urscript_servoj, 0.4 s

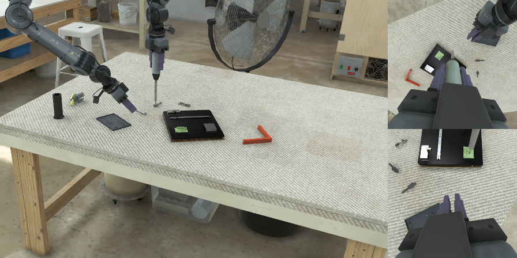R joints 24 31 -75 79 -20 -13 25, 391 -41 874, 25 57 -78, 94 -33 7, 14. L joints 85 9 -114 83 -66 -3 75, 467 30 1074, 0 1 -100, -100 0 0, 35. Torso joints 681. Base. Camera 1841 -1016 1663, -65 61 -45, 66 75 6
servoj([0.4229, 0.5454, -1.3064, 1.3720, -0.3407, -0.2248, 0.4383]) # right
rq_move(218) # right
servoj([1.4812, 0.1552, -1.9874, 1.4530, -1.1441, -0.0449, 1.3055]) # left
rq_move(160) # left
set_torso([0.681])
set_base([0.000, 0.000, 0.0000])

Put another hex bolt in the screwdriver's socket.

servoj([0.4942, 0.4019, -1.4017, 1.3565, -0.6434, -0.7089, 0.5592]) # right
rq_move(208) # right
servoj([1.4766, 0.3516, -2.0425, 1.5050, -1.0729, -0.0633, 1.1583]) # left
rq_move(254) # left
